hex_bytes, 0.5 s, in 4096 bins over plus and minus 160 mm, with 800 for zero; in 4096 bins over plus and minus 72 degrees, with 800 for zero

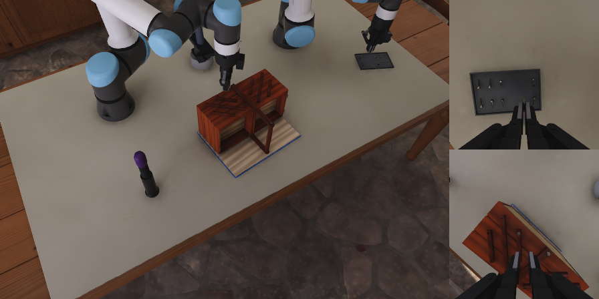R 8 880 846, -1 100 0, 18 0 98, 13. L 626 1045 1217, -4 100 -7, -100 -5 -3, 3. Camera 1119, 0 83 55, 100 0 0

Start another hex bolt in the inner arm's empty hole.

30DA026EF80A7FC2C7D90B63BCB6A66E69BE94EF51
